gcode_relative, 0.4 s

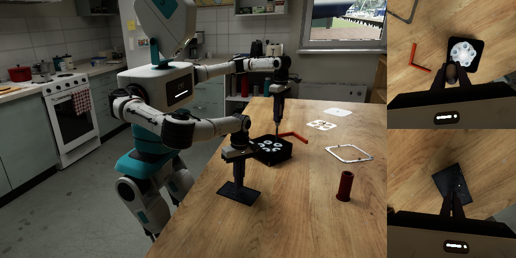R 424 -65 39, 0 0 -100, -65 -76 0, 6. L 484 327 188, 1 0 -100, -26 -97 0, 29. Base. Camera 705 -909 650, -45 80 -39, 88 47 -5

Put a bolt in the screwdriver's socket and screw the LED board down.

T1 G91 G1 X1.3 Y-2.3 Z-5.6 A0.0 B0.0 C-0.5 S7.8
T2 G91 G1 X-5.2 Y1.2 Z-4.9 A0.0 B0.0 C0.0 S0.3
